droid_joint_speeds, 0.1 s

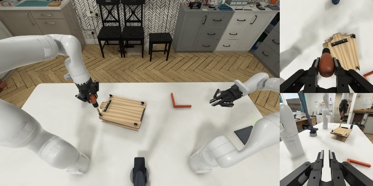R joints -70 67 -46 82 -8 103 132, 345 -446 968, -31 92 -23, 95 32 0, 13. L joints 28 0 15 115 -2 66 -67, 337 256 1029, -1 -3 -100, 82 -57 1, 34. Camera -84 -1 1581, 63 -1 -77, -1 -100 0

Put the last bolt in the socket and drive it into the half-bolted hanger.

[0.00, 0.00, 0.00, 0.00, 0.00, 0.00, 0.00, 0.85, 0.02, -0.02, -0.02, 0.02, 0.01, -0.01, -0.04, 1.00]
